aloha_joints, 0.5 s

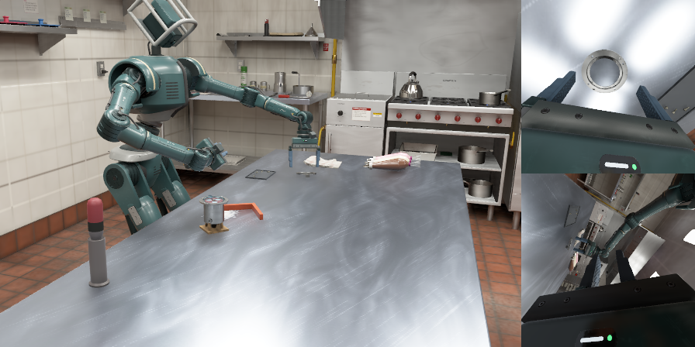R joints 42 64 -77 104 -8 51 -71, 358 -114 180, -2 100 -1, -65 -1 76, 29. L joints 67 43 -80 60 -95 70 -50, 572 330 48, 7 -15 -99, -90 -43 1, 110. Torso joints 405. Base. Camera 1110 -1877 553, -31 92 -24, 95 32 1
[1.163, 0.751, -1.393, 1.046, -1.651, 1.227, -0.874, 1.00, 0.733, 1.117, -1.336, 1.823, -0.145, 0.897, -1.235, 0.26, 0.405, 0.000, 0.000, 0.000]

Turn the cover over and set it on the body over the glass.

[1.148, 0.694, -1.393, 0.951, -1.649, 1.205, -0.915, 0.94, 0.733, 1.118, -1.336, 1.824, -0.145, 0.896, -1.234, 0.26, 0.405, 0.000, 0.000, 0.000]
